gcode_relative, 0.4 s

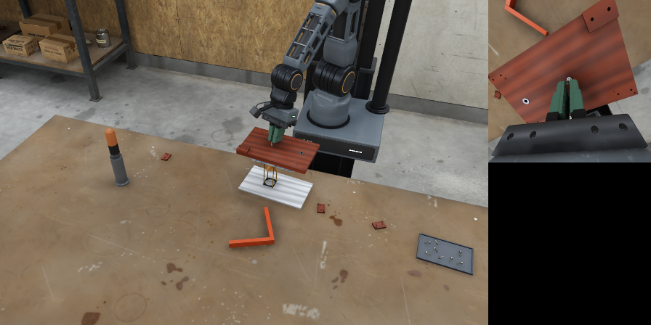R 367 -121 194, 26 -6 -96, -40 -91 -5, 6. Base. Camera 1387 123 979, -72 -24 -65, -32 95 0

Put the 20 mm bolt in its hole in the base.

G91 G1 X-0.1 Y0.0 Z-2.7 A0.0 B0.0 C0.0 S21.1
